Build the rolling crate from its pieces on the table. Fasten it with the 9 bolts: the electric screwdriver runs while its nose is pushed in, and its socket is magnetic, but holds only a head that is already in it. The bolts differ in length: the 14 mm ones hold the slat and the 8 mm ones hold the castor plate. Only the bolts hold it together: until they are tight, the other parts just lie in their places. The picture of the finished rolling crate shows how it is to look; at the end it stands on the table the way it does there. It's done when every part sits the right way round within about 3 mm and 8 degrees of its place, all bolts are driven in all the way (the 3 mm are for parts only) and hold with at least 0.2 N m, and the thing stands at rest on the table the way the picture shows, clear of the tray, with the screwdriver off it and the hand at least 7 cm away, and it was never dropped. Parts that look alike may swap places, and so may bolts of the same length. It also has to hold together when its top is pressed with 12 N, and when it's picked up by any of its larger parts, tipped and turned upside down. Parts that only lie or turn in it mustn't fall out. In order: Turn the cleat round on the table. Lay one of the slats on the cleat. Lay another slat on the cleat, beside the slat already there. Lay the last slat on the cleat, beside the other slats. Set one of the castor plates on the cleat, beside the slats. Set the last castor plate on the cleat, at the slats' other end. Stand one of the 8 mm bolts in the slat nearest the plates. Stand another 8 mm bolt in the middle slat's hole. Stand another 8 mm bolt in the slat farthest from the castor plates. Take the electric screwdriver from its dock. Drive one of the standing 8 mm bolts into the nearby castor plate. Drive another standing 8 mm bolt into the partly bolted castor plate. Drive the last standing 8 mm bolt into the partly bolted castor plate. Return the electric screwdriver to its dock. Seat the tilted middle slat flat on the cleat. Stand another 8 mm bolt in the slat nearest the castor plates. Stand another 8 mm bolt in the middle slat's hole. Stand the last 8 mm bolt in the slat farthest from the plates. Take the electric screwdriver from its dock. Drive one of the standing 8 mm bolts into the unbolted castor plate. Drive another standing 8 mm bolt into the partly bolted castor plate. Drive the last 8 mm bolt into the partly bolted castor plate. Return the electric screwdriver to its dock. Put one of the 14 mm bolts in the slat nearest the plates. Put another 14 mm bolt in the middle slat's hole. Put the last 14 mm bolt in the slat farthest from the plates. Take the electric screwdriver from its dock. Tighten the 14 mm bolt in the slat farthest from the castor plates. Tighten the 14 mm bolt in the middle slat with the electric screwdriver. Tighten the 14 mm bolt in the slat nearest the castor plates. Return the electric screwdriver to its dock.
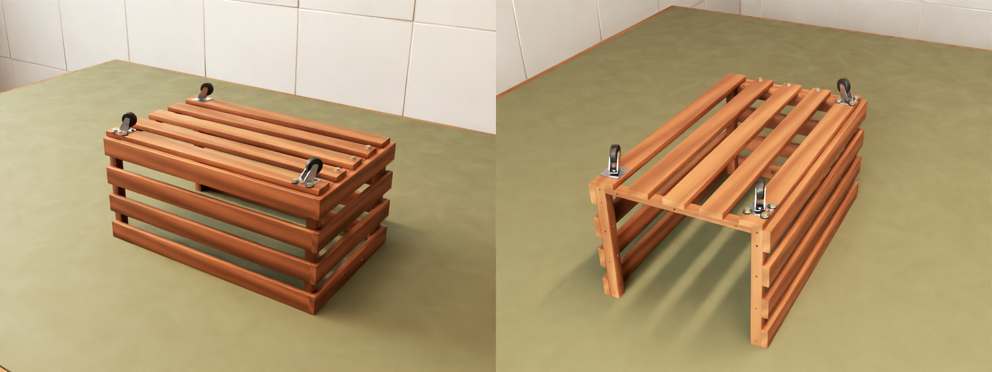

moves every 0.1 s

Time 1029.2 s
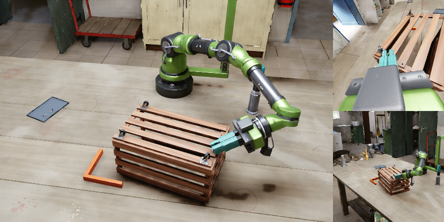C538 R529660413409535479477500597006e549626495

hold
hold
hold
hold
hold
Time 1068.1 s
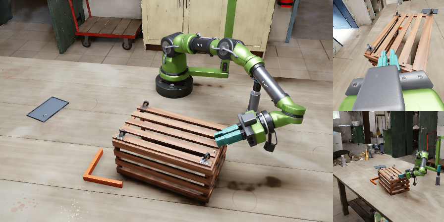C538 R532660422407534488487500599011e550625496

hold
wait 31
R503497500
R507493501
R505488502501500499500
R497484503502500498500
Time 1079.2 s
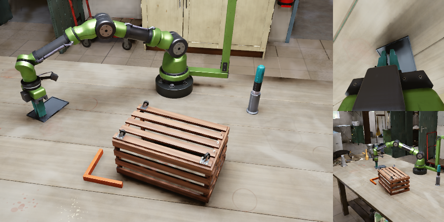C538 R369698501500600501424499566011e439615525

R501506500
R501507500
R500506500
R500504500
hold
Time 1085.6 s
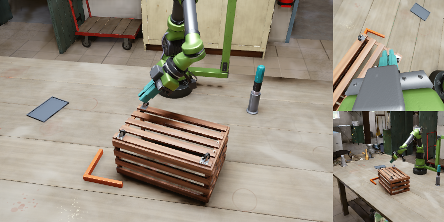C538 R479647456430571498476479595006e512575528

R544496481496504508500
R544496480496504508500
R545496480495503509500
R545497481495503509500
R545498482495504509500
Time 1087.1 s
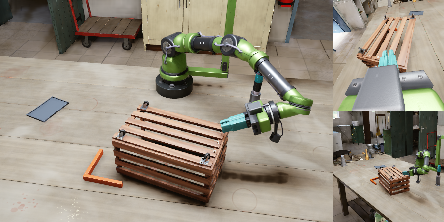C538 R537656432406534499498500600006e553623500

hold
hold
R500500500
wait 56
R500502499
R500504499
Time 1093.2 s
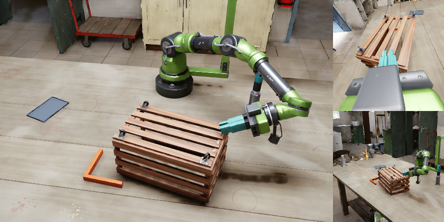C538 R536658432406535498498500600006e553623499

R500504499
R500503499
R500503500
hold
R500502500
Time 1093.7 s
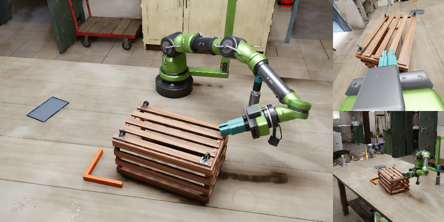C538 R536659431406534498498500600006e553624499

R499502500500500500500
hold
hold
R498502501
R498502500
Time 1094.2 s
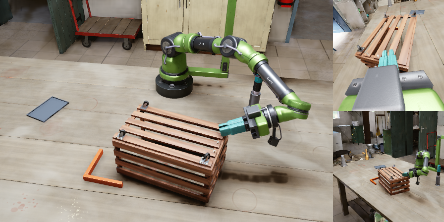C538 R536659431406534498498500600006e553624499

R499502500
R499501500
hold
hold
R500501499
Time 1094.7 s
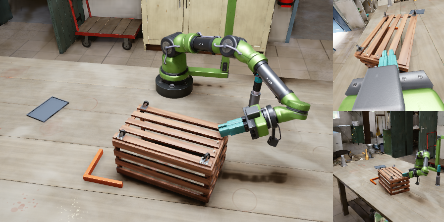C538 R536660431406534498498500600006e553624499

hold
R500501500
hold
hold
hold
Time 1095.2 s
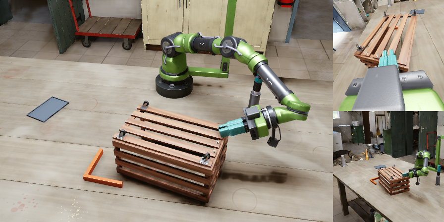C538 R536660431406534498498500600006e553624499

hold
hold
hold
hold
hold
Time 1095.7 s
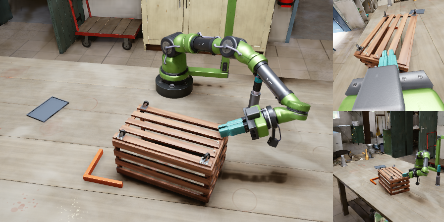C538 R536660431406534498498500600006e553624499

hold
hold
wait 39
R500500500500500500514
R500500500500500500505
hold
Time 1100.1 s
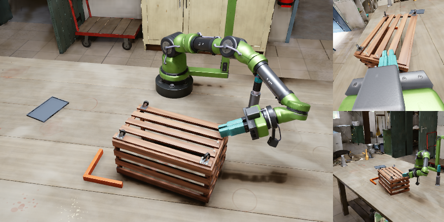C538 R536660431406534498498500600006e553624499

hold
hold
hold
hold
hold
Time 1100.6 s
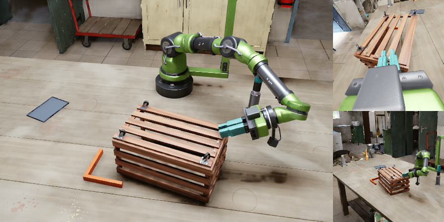C538 R536660431406534498498500600011e553624499

hold
hold
hold
hold
hold
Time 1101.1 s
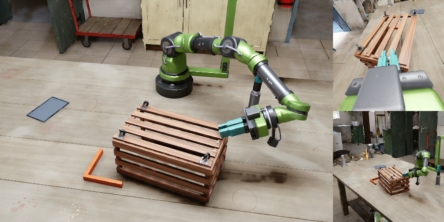C538 R536660431406534498498500600011e553624499

hold
hold
hold
hold
hold
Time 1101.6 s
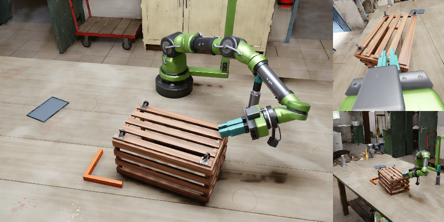C538 R536660431406534498498500600011e553624499

hold
hold
hold
hold
hold
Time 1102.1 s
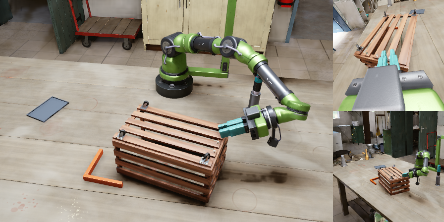C538 R536660431406534498498500600011e553624499

hold
hold
hold
hold
hold
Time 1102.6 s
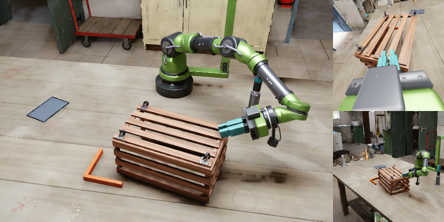C538 R536660431406534498498500600011e553624499

hold
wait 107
R501499500
R505495500
R509490500500499499500
R508487502503498497500
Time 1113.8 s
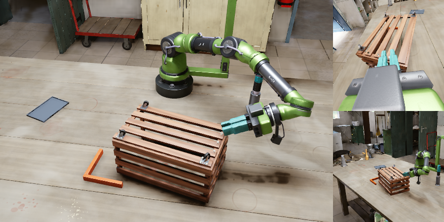C538 R538657432407536498497499600011e554625499

R504485505508496495540
R504485509512494492540
R506484513516491489540
R508483518518489487536
R509482522519487486500
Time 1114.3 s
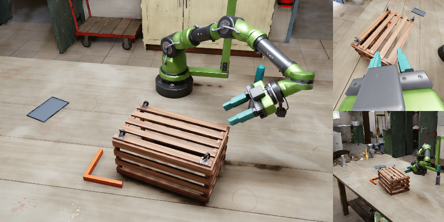C538 R542648439415553496478473594053e551609506

R510482524520485486500
R511483525519484486500e480464519
R512484525517483486500
R512484526516482486500
R513485527516481487500e474473517
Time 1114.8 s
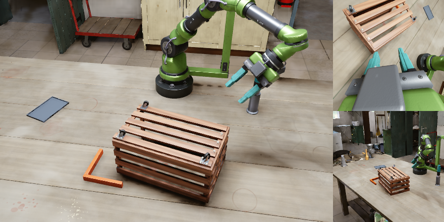C538 R548639453435575492441455567054e539589517

R513485527514480487500
R513485527513480487500
R514487527512479487500
R513488527511478487500
R513488528510477487500
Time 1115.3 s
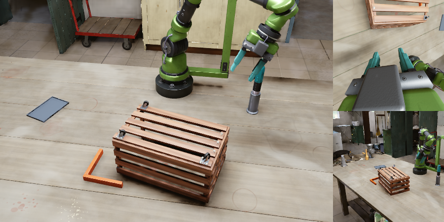C538 R555631468459590490411462524054e526577529

R514490528508476487500
R514491527507476487500
R514492528505476488500
R514493529504475488500
R514495529503475488500
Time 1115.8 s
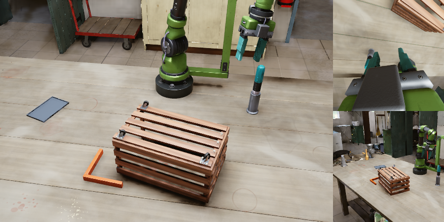C538 R563627484487598487404484475054e514571543

R514498529501475488500
R513501529499475488500
R513503528498474488500
R514506527497474489500
R514510526495475489500
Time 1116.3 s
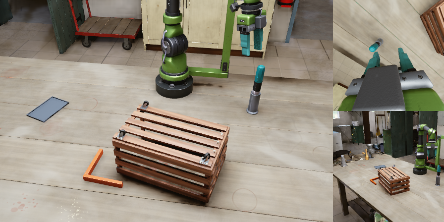C538 R570629500516598484427501432054e502570558

R513514524494476489500
R511519523492476489500
R510527521491476489500
R509535517491477489500e487503512
R507541512492483492500
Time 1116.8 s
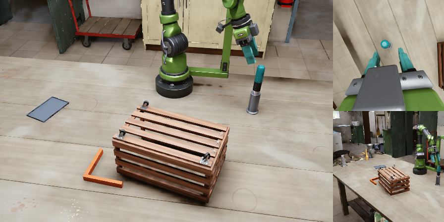C538 R576644512542589484465499406054e493571567

R506542506494491495500e506499496
R507535501497496498500
R507526497
R507517498
R505510498
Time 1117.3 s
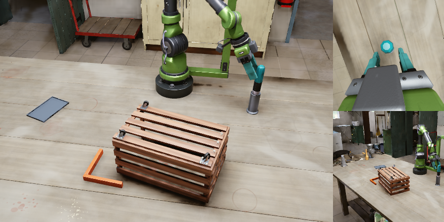C538 R579659512546587483471497404054e498570562

R503505499
hold
hold
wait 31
R502504499
R504508498
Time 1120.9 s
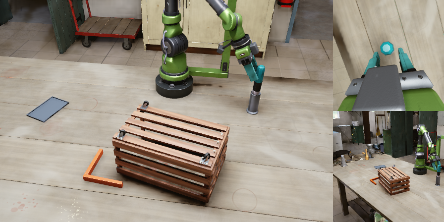C538 R580661512546587483471497404054e500570560

R506512498501501499500
R507513497
R506513497
R506511498
R504508499
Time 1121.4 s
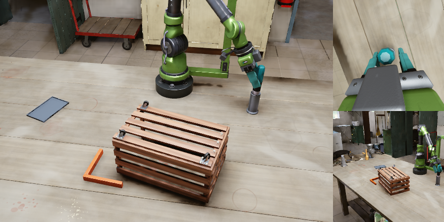C538 R584668511547587484470498405054e506570554

R503504499500501500500
R501502500
R500501500500500500500
R500500500
R500500500500500500460
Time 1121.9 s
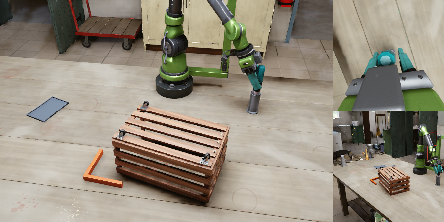C538 R585669511546587483469498405054e507570552

R500500500500500500460
R500500500500500500460
R500500500500500500460
R500500500500500500466
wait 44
R500498500
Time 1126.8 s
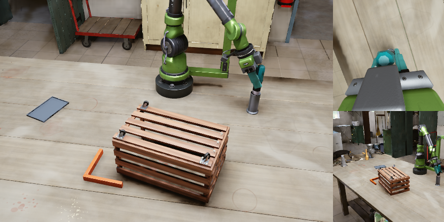C538 R585669510546587483469498405034e507570552

R500492500
R500484499
R500476499500501499500
R500472500500501498500
R500469500500501498500
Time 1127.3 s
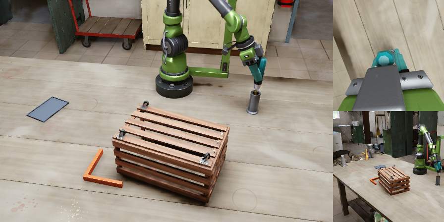C538 R584660510547586483468499405034e502570558

R500468500
R500468500
R499471499500501500500
R498474496501502500500
R495476491501504501500
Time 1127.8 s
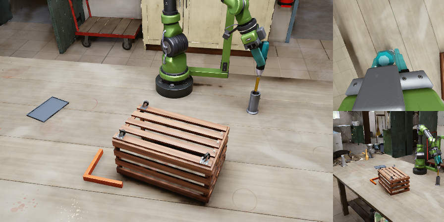C538 R584643509547586482466499406034e497570564

R489476483501508501500
R483475474501512501500
R479476465501514502500
R477478459501515502500
R475482457501514501500
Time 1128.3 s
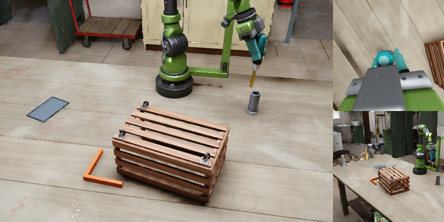C538 R574630493539588474446500416034e498570564

R474485456500514501500
R473486455499514501500
R472487454500514501500
R473490454500515500500
R474493454499515500500
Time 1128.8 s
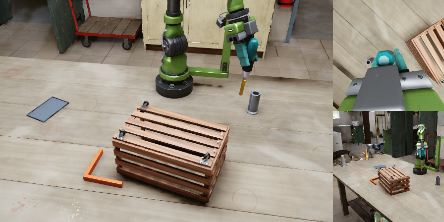C538 R560623468530589466425500434034e504570555

R474494455498514500500
R473495455498514499500
R473496454498515499500
R473499454497516499500
R475503459497515498500
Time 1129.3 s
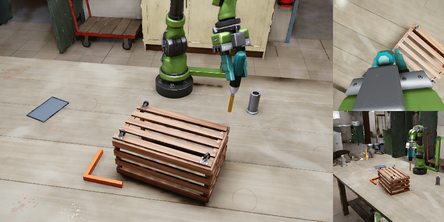C538 R545622442519588456409499458034e508571541

R479507466497513498500
R487510477497510499500
R492511487498507499500
R496509495
R499506499
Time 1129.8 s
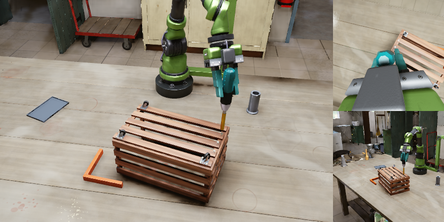C538 R538627430514585450403500474034e510573534

R500503500
hold
hold
hold
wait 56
R501501501
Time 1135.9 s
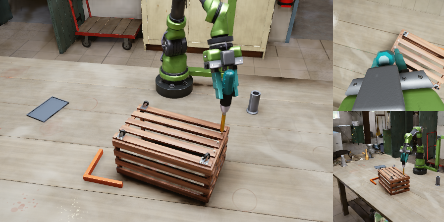C538 R538628430514585450403500474034e510573534

R502504501
R502504500
R500503500
R499503500
R499502500
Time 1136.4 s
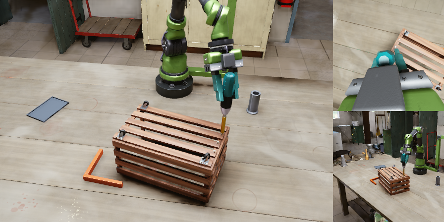C538 R539630431514585450404500474034e510573534

R500502500
R500502500
hold
hold
hold
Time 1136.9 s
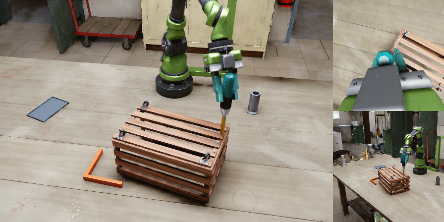C538 R538630431514585450404500474034e510573534

hold
hold
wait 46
R500501501
R500499500
R500498500
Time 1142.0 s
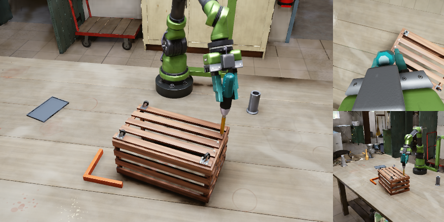C538 R538630431514586450404500474034e510573534

hold
hold
R500500500
R500501500
R500501500
R500502500
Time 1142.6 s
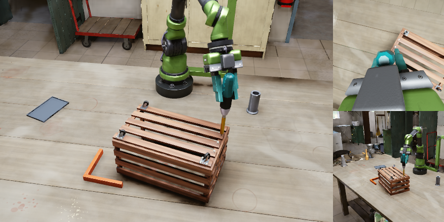C538 R538630431514585450404500474034e510573534

hold
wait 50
R500503500
R500504500
hold
R501504500
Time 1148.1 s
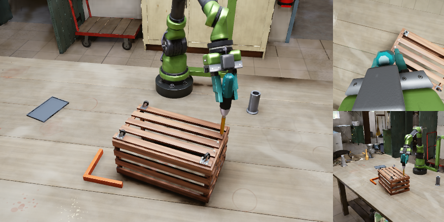C538 R538631431514585450404500474034e510573534

hold
hold
R500505501
hold
hold
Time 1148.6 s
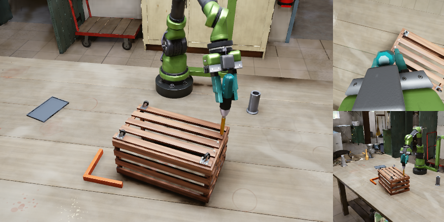C538 R538631431514585449404500474034e510572534

R501505500
hold
R500505500
R500505500
R500505500
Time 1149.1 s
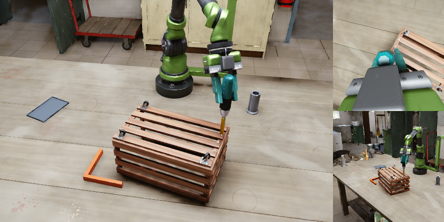C538 R538632431514585450404500474034e510573534

R501506500
hold
hold
hold
hold
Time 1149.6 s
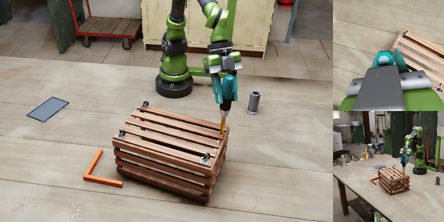C538 R538632431514585450404500474034e510573534

hold
hold
R500506499
hold
hold
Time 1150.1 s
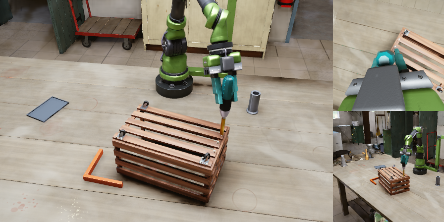C538 R538632431514585450404500474034e510573534

hold
hold
hold
hold
hold
